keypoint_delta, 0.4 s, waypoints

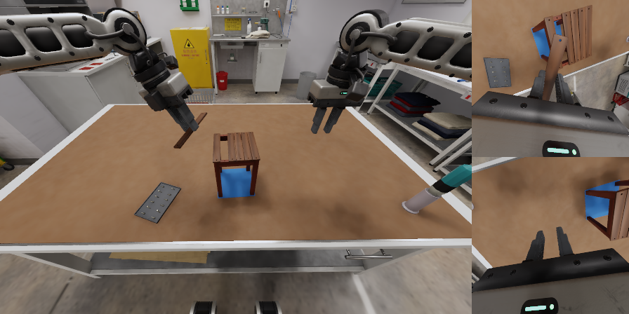R 236 245 367, 1 100 0, -100 1 -3, 25. L -123 232 358, 37 93 1, 85 -33 -40, 22. Base. Head 0 44. Camera 531, 0 70 72, 100 0 0

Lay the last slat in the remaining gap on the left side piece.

R500500500 L603531530431527517428505485 B500500500
